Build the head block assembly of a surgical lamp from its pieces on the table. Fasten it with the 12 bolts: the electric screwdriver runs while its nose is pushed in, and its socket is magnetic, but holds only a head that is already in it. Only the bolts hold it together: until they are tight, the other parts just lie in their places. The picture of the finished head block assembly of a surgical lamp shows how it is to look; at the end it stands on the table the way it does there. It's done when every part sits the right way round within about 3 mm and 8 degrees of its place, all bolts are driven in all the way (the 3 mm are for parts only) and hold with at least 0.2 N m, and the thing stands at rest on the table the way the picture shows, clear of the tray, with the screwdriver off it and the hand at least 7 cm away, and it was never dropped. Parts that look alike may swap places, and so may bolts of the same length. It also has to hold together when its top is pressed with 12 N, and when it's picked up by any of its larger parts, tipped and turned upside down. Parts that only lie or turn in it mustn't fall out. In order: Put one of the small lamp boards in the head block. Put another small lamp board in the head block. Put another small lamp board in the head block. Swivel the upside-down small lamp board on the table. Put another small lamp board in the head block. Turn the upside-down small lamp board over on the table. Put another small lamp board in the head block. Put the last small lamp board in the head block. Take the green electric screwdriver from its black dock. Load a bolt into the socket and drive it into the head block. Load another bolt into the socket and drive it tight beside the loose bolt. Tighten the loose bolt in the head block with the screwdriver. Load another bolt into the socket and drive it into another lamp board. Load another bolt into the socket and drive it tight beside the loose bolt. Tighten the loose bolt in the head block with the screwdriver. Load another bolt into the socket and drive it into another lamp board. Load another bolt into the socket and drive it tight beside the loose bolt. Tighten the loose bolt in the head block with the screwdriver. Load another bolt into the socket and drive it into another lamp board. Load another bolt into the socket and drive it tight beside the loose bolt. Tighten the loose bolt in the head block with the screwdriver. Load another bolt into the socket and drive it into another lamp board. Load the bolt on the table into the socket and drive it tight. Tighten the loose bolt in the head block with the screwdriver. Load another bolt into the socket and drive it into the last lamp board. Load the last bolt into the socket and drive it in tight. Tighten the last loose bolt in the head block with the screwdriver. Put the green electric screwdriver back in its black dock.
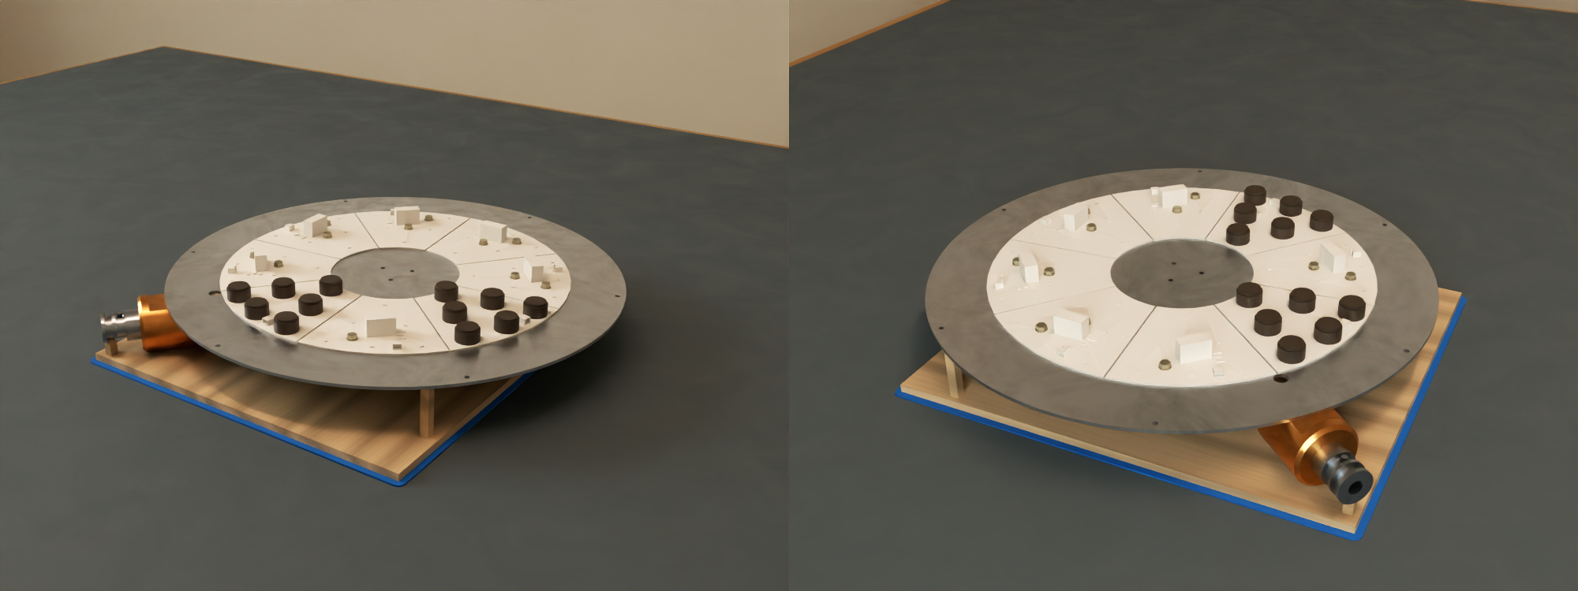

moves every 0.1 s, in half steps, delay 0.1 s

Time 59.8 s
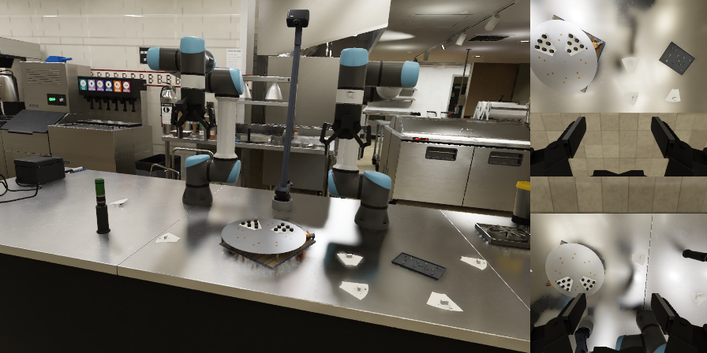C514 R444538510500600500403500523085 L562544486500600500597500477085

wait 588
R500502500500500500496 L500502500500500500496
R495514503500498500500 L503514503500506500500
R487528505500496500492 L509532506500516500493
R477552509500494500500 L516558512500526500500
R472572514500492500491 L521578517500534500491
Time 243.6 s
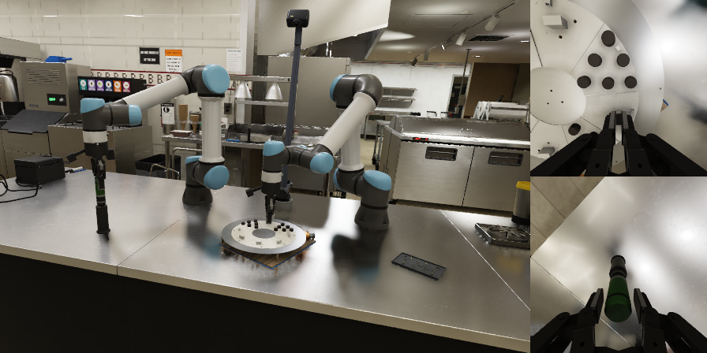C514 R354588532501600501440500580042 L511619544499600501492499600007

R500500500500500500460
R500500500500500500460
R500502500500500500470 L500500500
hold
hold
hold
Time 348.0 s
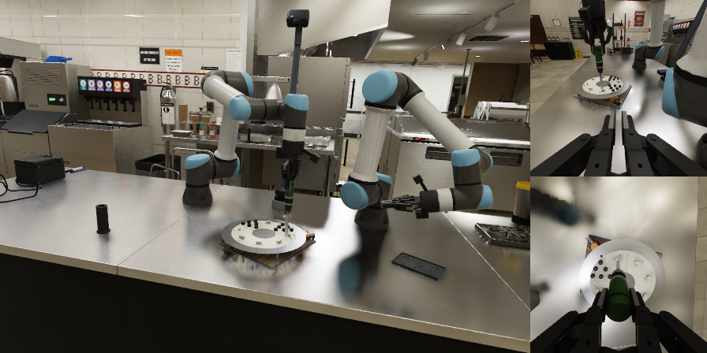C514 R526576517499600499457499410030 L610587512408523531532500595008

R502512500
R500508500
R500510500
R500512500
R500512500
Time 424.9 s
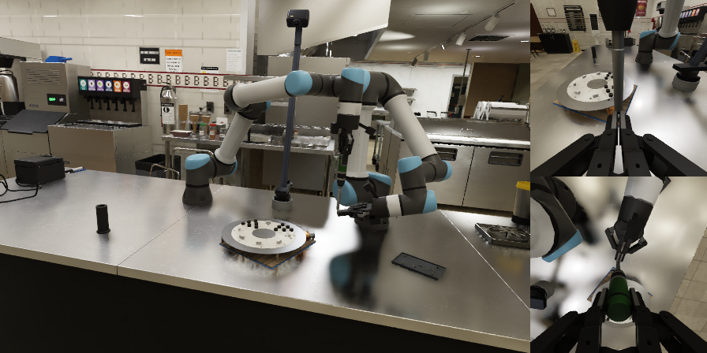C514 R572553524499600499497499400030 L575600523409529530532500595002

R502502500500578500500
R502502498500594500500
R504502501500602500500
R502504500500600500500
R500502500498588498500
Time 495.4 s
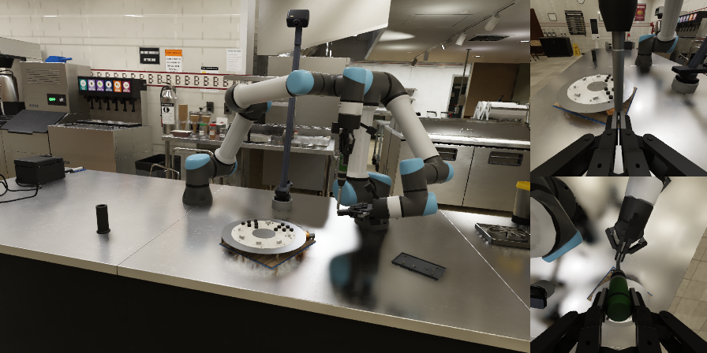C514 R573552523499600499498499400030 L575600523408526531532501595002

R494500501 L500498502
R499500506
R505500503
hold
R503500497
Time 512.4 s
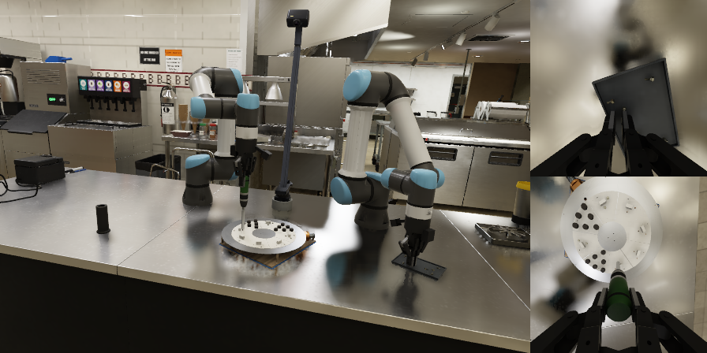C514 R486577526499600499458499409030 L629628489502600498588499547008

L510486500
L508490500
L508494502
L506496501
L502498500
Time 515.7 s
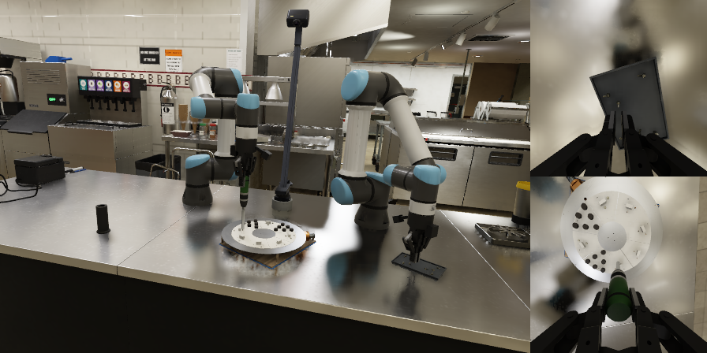C514 R486577526499600499458499409030 L632625490502600498585499553008

R498500498 L505518505500444500500
R500500498 L503518503500458500500
R500502500 L500516502500476500500
R500502500 L500512502
R498500498
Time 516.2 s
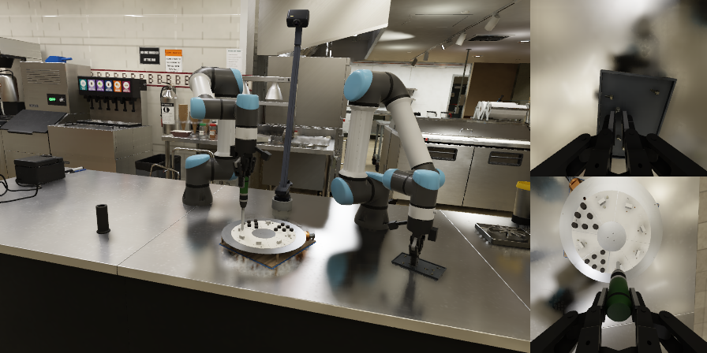C514 R486578526499600499458499409030 L632629491503600499559499581008

hold
R502500498
R504500501
R503500505
R499502506
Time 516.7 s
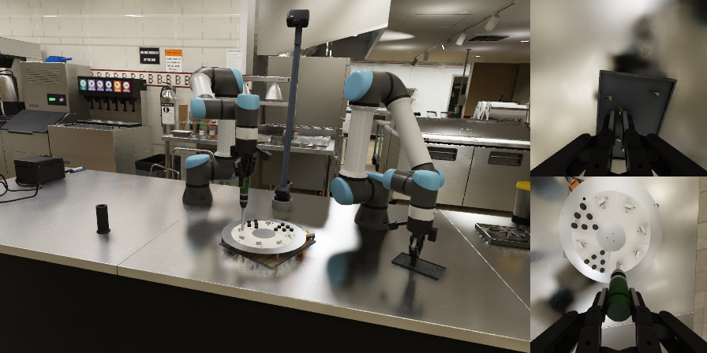C514 R486578526499600499458498409030 L633629491503600499559499581008

hold
R496502499
R499500496
hold
R502500498
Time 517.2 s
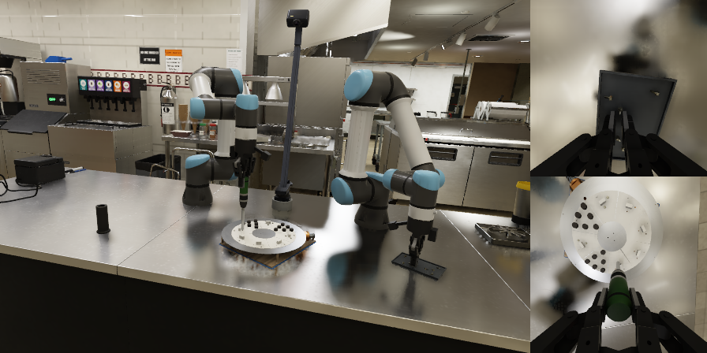C514 R486578526499600499458499409030 L633629491503600499559499581008

hold
R500500500
hold
hold
hold
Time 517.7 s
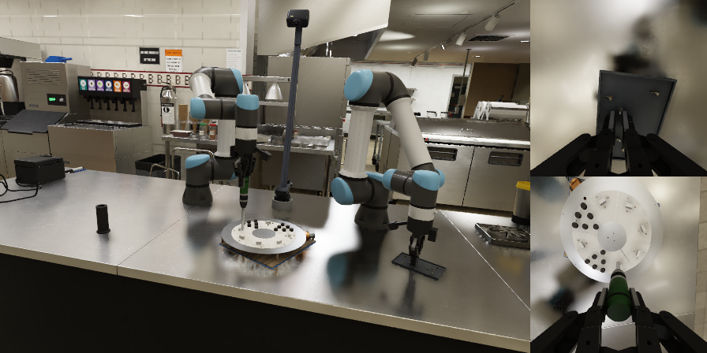C514 R486578526499600499458499409030 L633629491503600499559499581008

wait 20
R500504500 L500504498
R500506498 L501504496
R500508498
R500510498
R500510500
hold
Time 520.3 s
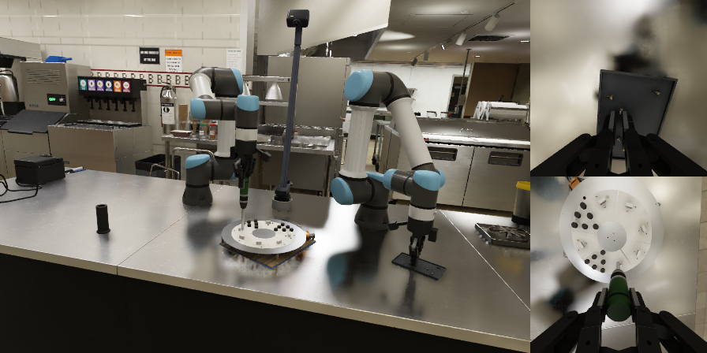C514 R486578525499600500458499409030 L633630491502600499559499581008

R500508500
hold
hold
hold
hold
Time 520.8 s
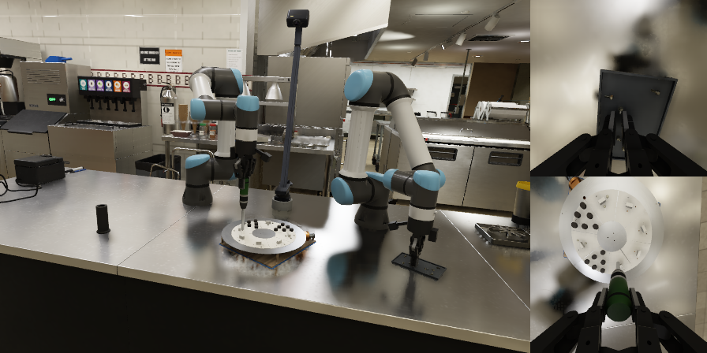C514 R486579525499600500458499409030 L633630491502600499559499581008

hold
hold
R500506498
R500500498
R500496500
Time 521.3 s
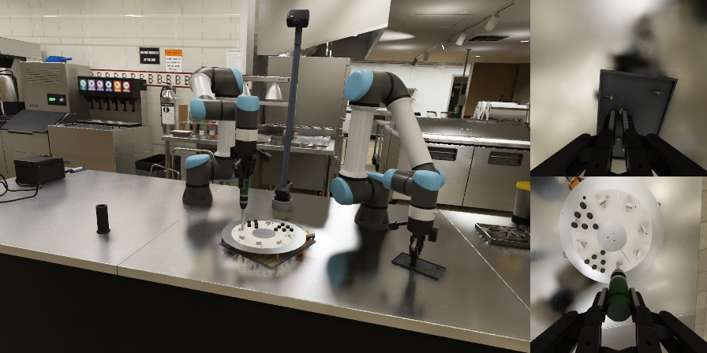C514 R486578525499600500458500409030 L633630491502600499559499581008

hold
hold
hold
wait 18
R500498498
R500486498 L500502500
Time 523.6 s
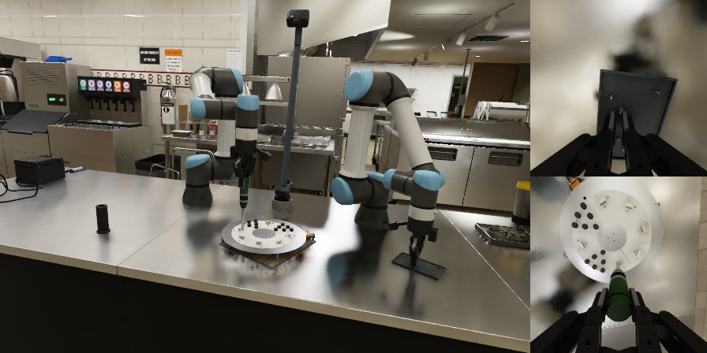C514 R486578526499600500458499409030 L633630491502600499559499581008

R502468498 L502502502
R527452500
R557450500
R580460499
R591468497
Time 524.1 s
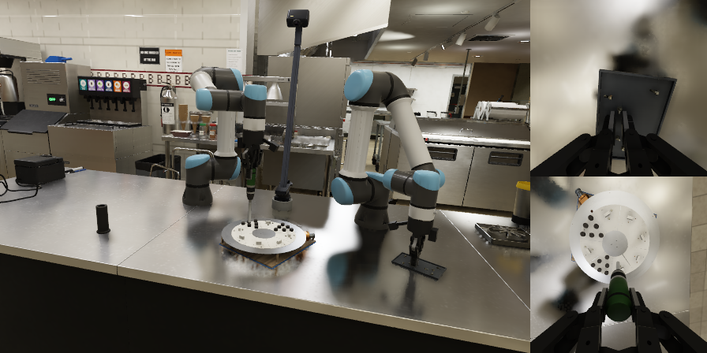C514 R494568525498600499458498409030 L633629491503600499559499581008

R597472499
R601470498
R599470497
R600470500
R598470499
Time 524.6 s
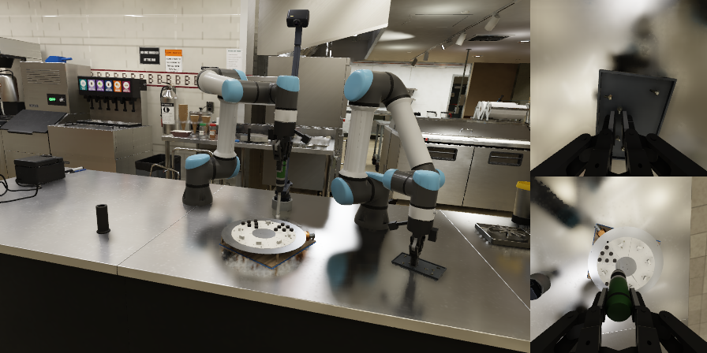C514 R524560525498600499458498409030 L633629491503600499559499581008

R600470500
R598472501
R596474501
R596472501
R597470499
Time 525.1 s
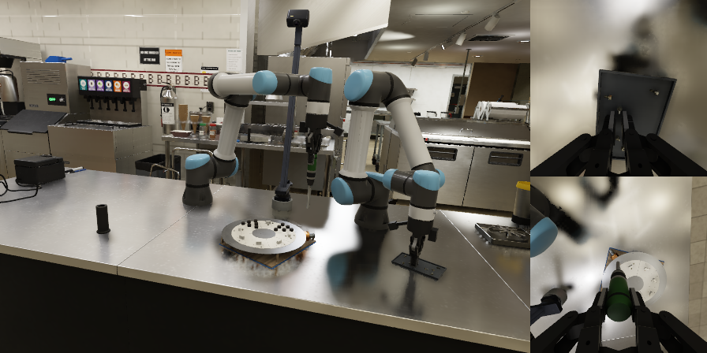C514 R548553526498600499458498409030 L633629491503600499559499581008

R595474496
R590482493
R570494491
R549504490
R526508491
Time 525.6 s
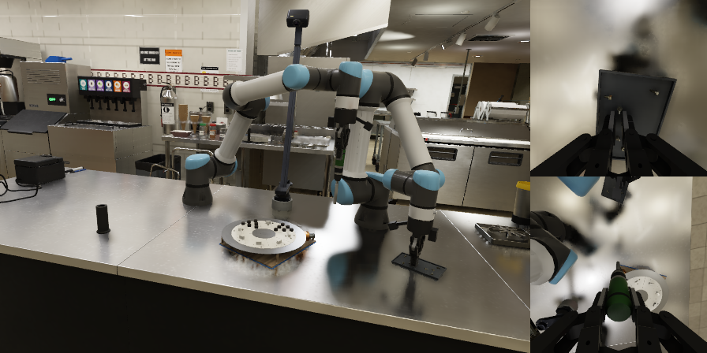C514 R572549524498600499458498409030 L633629491503600499559499581008

R513504495
R507500497
hold
hold
hold
hold
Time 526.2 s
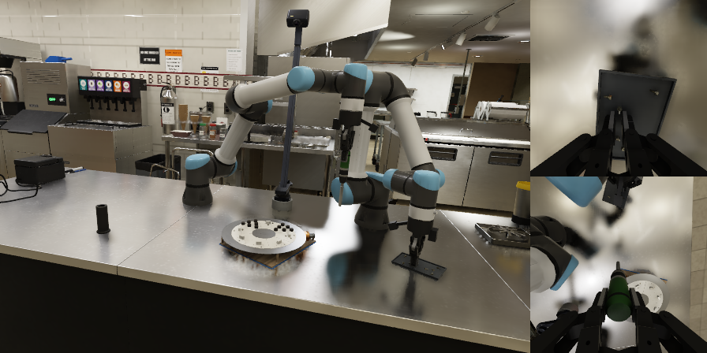C514 R574549523499600499458498409030 L633629491503600499559499581008

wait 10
L500502500500500500495
hold
L500502500500500498493
hold
hold
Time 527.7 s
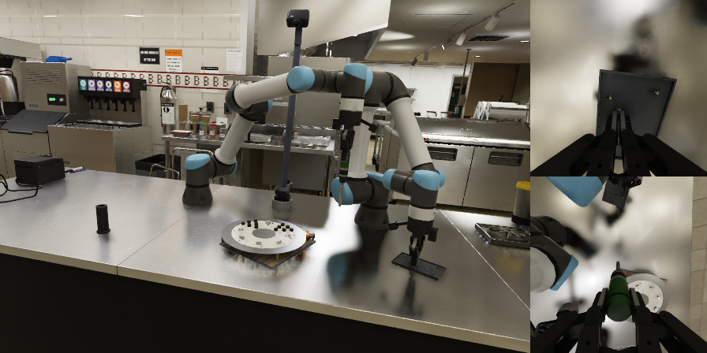C514 R574549523499600499458498409030 L633629491503600499559499581002

hold
hold
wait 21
L500496500
L500478502
L492456507501500506500
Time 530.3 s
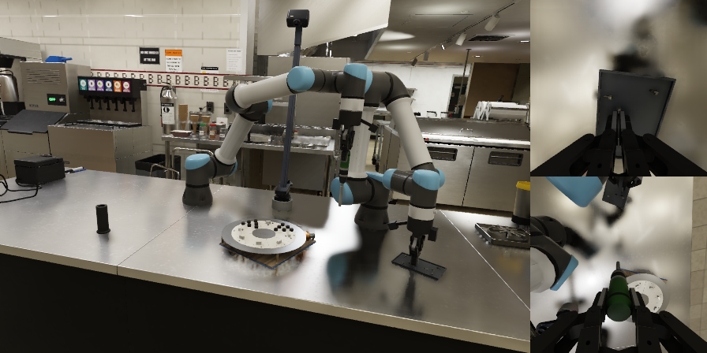C514 R574549523499600499458498409030 L633629491503600499559499581002

L479434514505496515500
L458432525512492529500
L432446540520488547500
L413462551526486561500
L408466554529484566500
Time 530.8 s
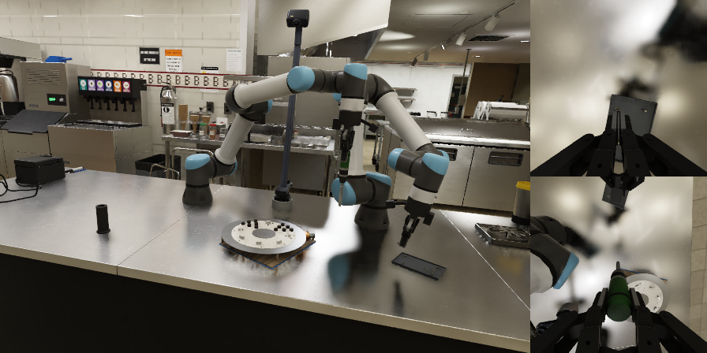C514 R574549523499600499458498409030 L621614498477597508553506585001

L410466554531486566500
L410464554533486565500
L410466554535488563500
L410466556537490565500
L415468553534492561500
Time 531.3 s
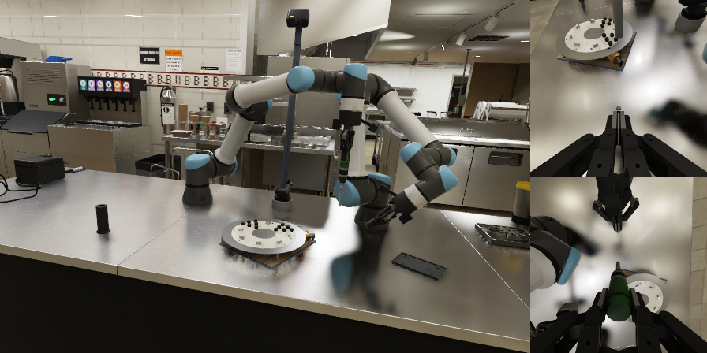C514 R574549523499600499458498409030 L596605513427564525537507593001

L421472544528494549500
L431480536521496535500
L448490523512498519500
L462496514
L476500507
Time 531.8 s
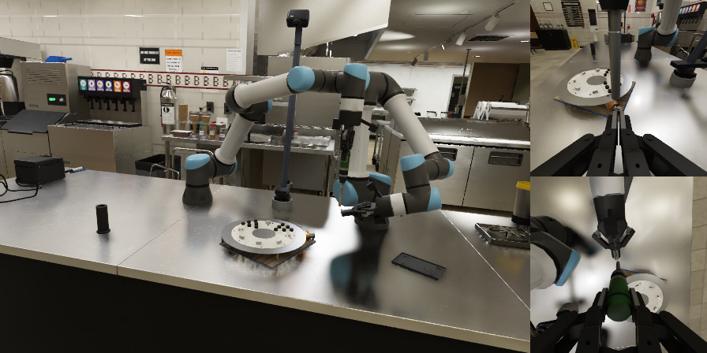C514 R574549523499600499458498409030 L578600522410532531532500595001

L487500503
L496500501
hold
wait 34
R500500502
R495506505
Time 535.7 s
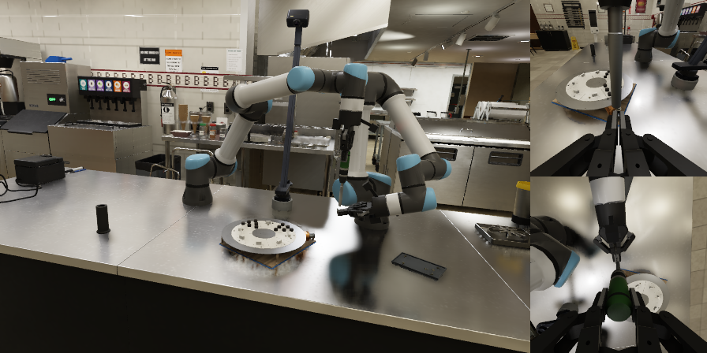C514 R574549523499600499458498409030 L575600523410532530532500595001

R490512506
R493512505
R498508502
R504502499
R506500499
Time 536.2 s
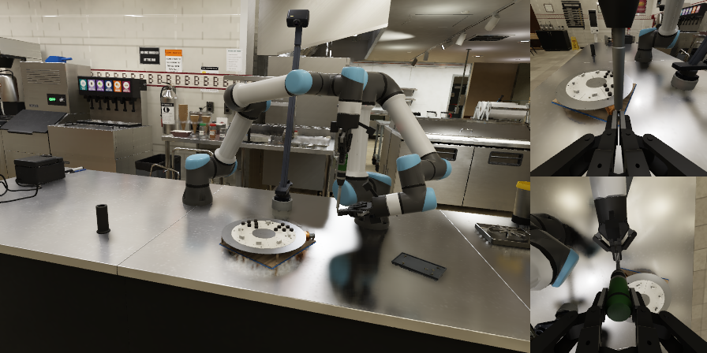C514 R572552524499600499458498409030 L575600523410532530532500595001

R501500504
R497500505
R494500501
R495500497
R499500494
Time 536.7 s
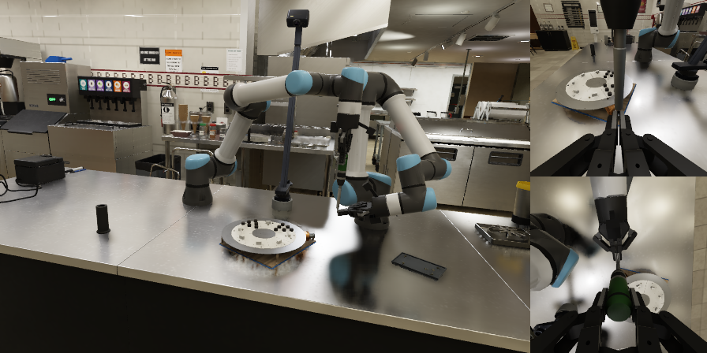C514 R572552525499600498458498409030 L575600523410532530532500595001

R505500497
R506500501
hold
R499500504
R498500502500492498500
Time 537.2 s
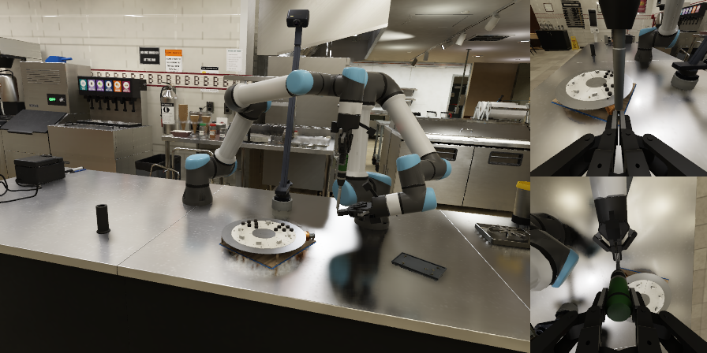C514 R573552524498600499458498409030 L575600523410532530532500595001

R500500500500468500500
R502502498502442500500
R502502498500418500500
R500502498500406498500
R500502498500400498500
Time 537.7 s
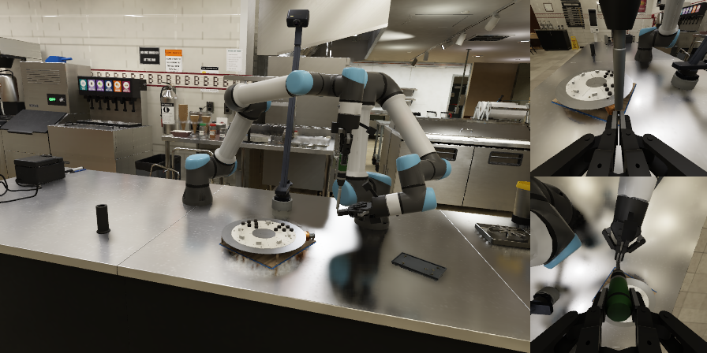C514 R572552524498600499497498400030 L575600523410532530532500595002

R500498498500402498500
R500500500500414500500
R500500500500442500500
R500500500500500498500
R500500500500554498500
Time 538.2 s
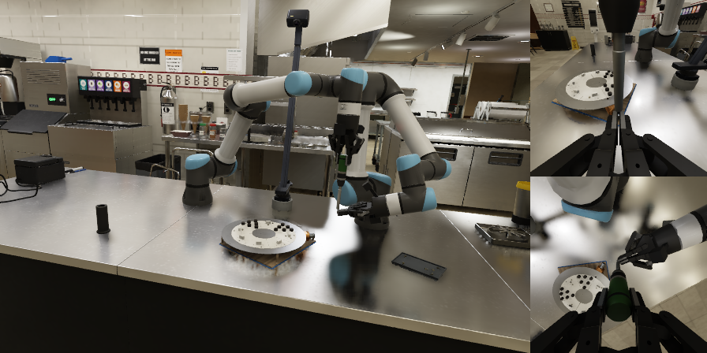C514 R572553524500600499570499429030 L575600523410532530532500595001

R502500502500580500500
R502500502500586500500
R500500500500578500500
R500500500500560500500
R500500500500532500500
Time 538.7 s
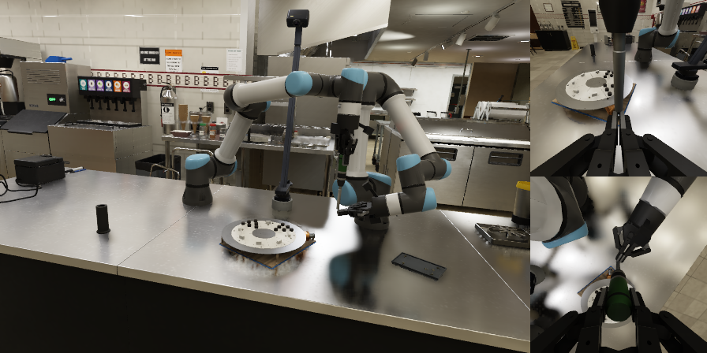C514 R572553524499600499506499400030 L575600523410532531532500595002

hold
hold
hold
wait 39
L500500500500500500514
L500500500500500500503
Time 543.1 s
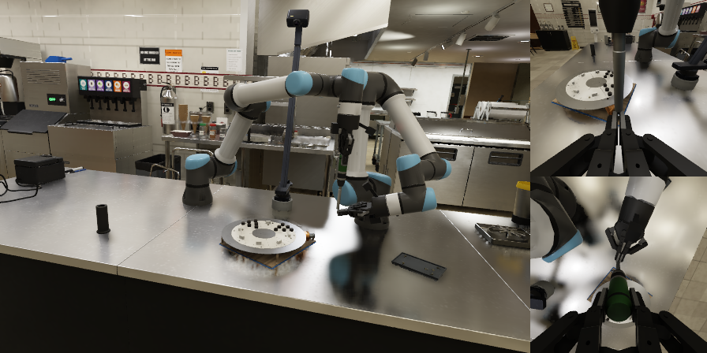C514 R572553524499600499498499400030 L575600523410532530532500595002

R498498502 L502498498
R485494505 L515494495
R468492507 L533492489
R445502508 L556492479497500493500
R426512508 L573494473496500483500
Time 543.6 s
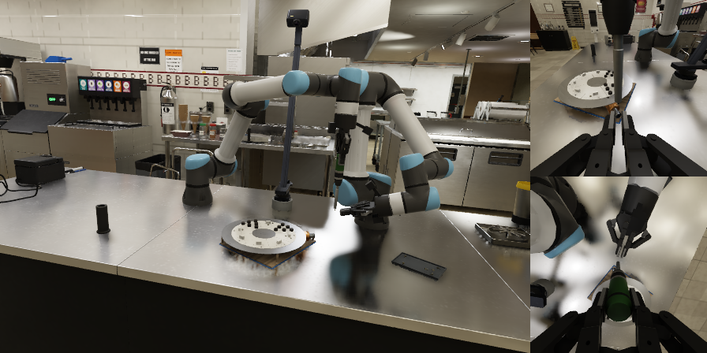C514 R569552525499600499498499400030 L579599522410532530532500595008

R412518507 L585508467492500470500
R408520508 L588522462490500461500
R404522508 L591526459488498454500
R407520506 L589526460488498452500
R407518504 L589526460488500452500
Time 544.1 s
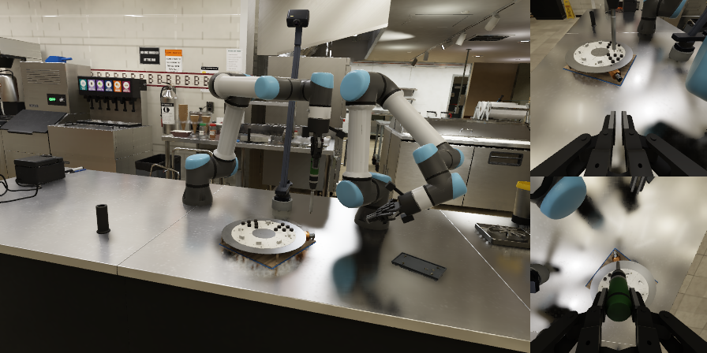C514 R546558527500600499498499400030 L602602513423558525530499595008

R407520506 L589526458486500452500
R407522506 L589528458486498452500
R405522506 L589530460486498452500
R407520506 L588528462484498451500
R404520508500500500500 L593526461484498449500
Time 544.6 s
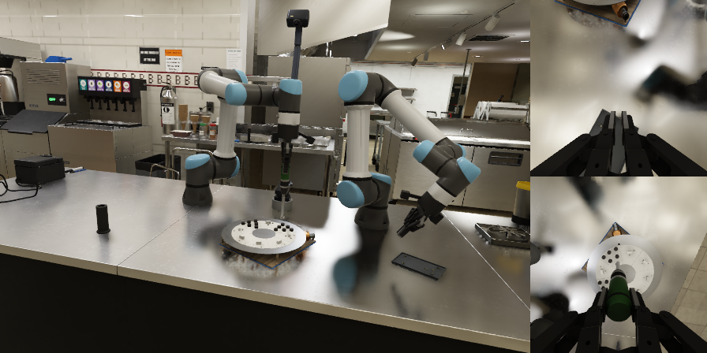C514 R520564529500600499498499400030 L626609502453587516528497596008

R407522506 L593524459484496451500
R405524504 L591526457484496451500
R411522505 L583532459485498456500
R421516505 L567536466488498462500
R439510505 L539538480491498476500
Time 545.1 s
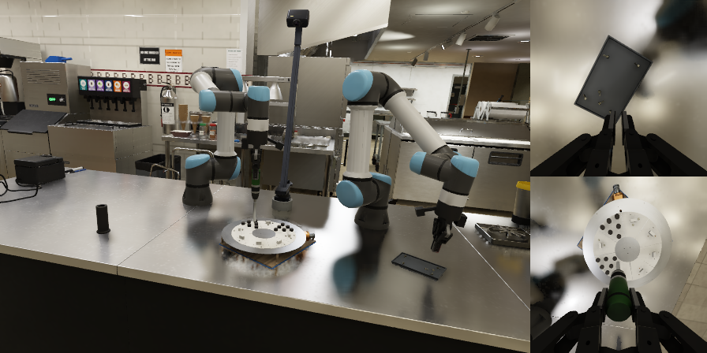C514 R492571530501600499498499400030 L653618490495600503524499597008

R458506503 L514534493
R473504500 L502526500
R484500499 L498516500
L498508500
hold
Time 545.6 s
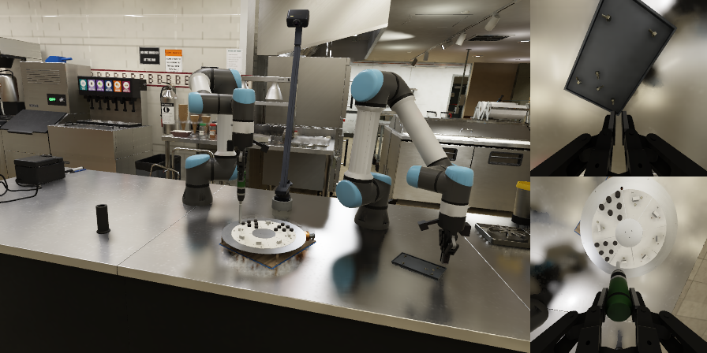C514 R483573531500600499498499400030 L656625489503600500524500597008

hold
R500500500
hold
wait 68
R497504497 L500508500500496500500
R493512494 L498518502500492500500
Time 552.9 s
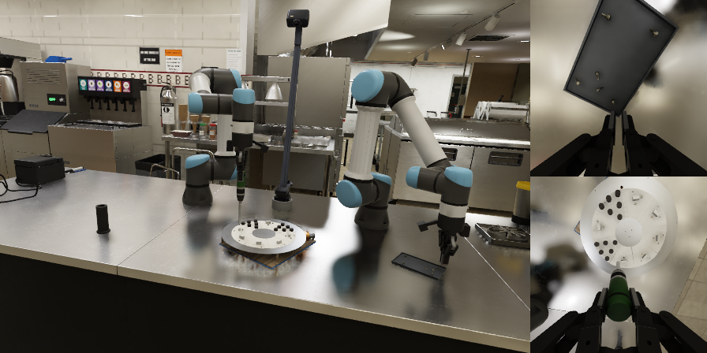C514 R483573531500600499498499400030 L656625489503600500523500597008

R493514496 L496520501
R497510497 L492512500
R500506498 L487504501
R500506500 L485502503
L485502505
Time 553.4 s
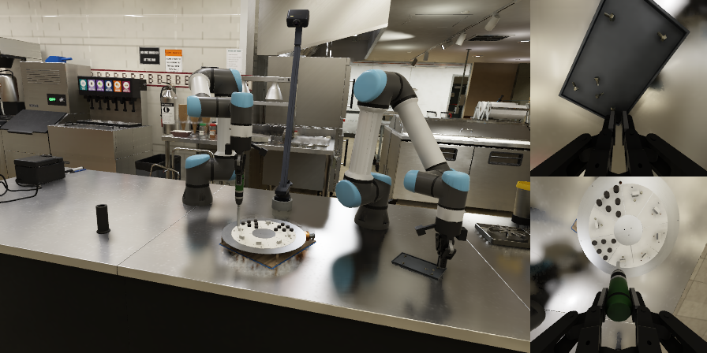C514 R482576530500600499498499400030 L654628489503600500520500598008

L485500503
L483500502
L485500503
L492494500
L500486498
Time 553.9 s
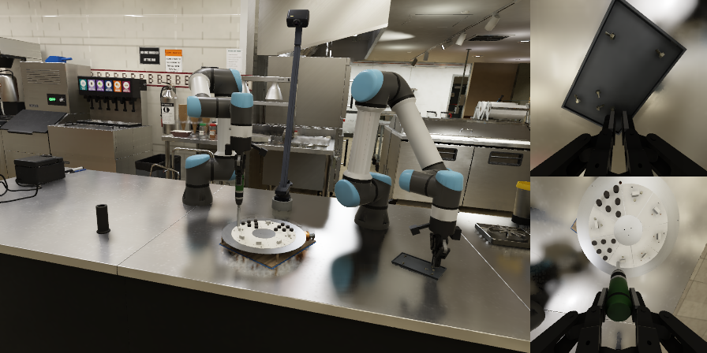C514 R482577530500600499498499400030 L650629490503600500520500598008

L503484495
L502488490
L502492492
L501492494
L501496496
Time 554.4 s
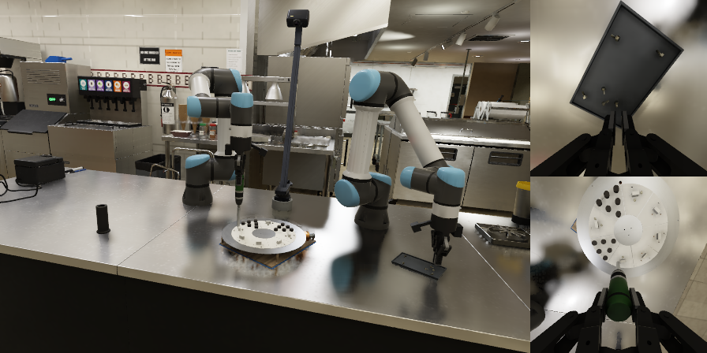C514 R482577530500600499498499400030 L650625488503600500520500598008

hold
hold
hold
hold
hold
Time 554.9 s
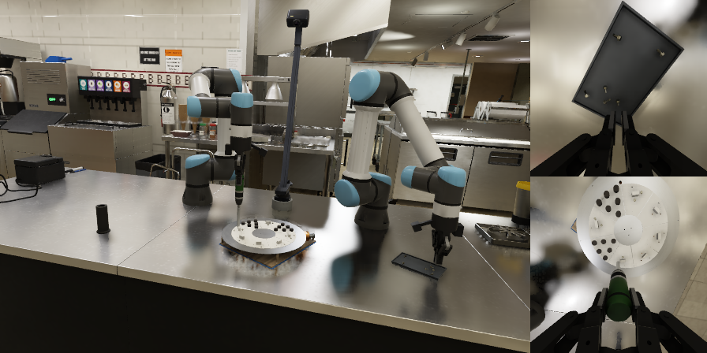C514 R482577530500600499498499400030 L650625488503600500520500598008

hold
hold
hold
hold
hold
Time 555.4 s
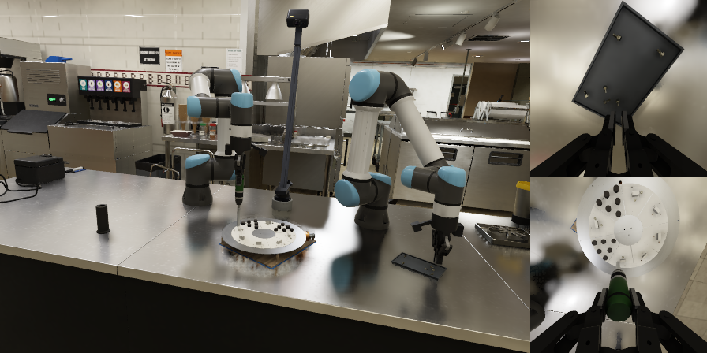C514 R482577530500600499498499400030 L650625488503600500520500598008

hold
hold
R502502500
hold
hold
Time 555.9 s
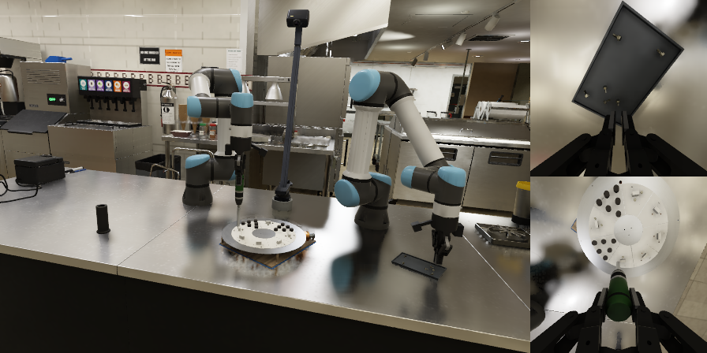C514 R482577530500600499498499400030 L650625488503600500520500598008

hold
hold
hold
hold
hold
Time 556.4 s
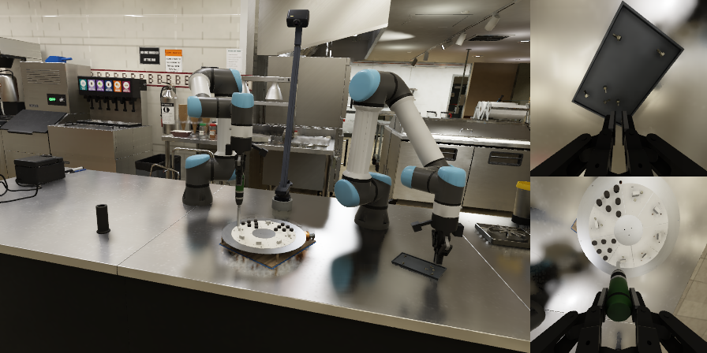C514 R482577530499600499498499400030 L650625488503600500520500598008

hold
hold
hold
L498508500500498500500
R500500500 L494516501500496500500
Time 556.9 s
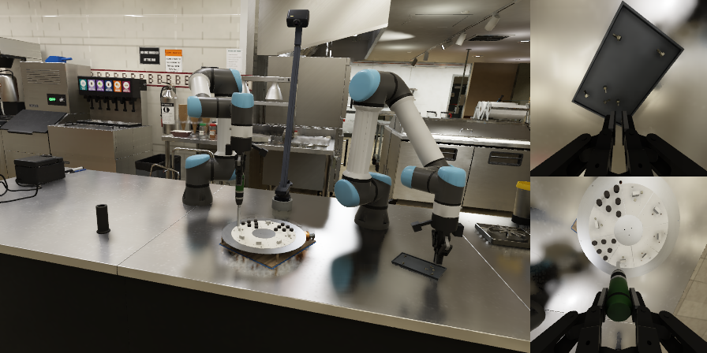C514 R482577530499600499498499400030 L650625488503600500520500598008

L494520501
R504500501 L498518500
R502500502 L500514500
R497500503 L500510500
R496498501
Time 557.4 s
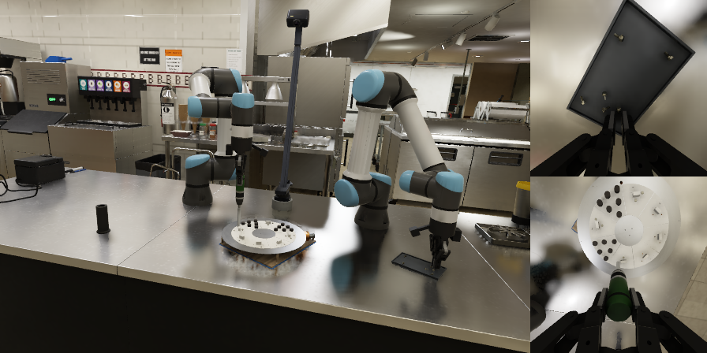C514 R482577530499600499498499400030 L649629488503600500518500598008

R497498497
R499498496
R503498497
R504498501
hold
